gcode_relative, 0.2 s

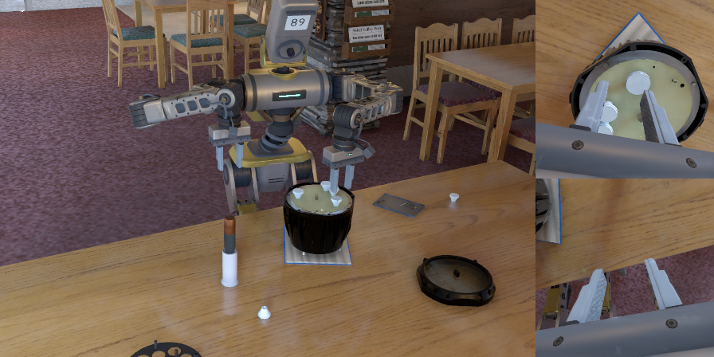R 371 -270 243, 0 0 -100, 9 -100 0, 46. L 526 14 212, 0 0 -100, 23 -97 0, 39. Base. Camera 1954 -676 991, -85 28 -44, 30 95 2

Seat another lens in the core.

T2 G91 G1 X-16.4 Y26.4 Z8.9
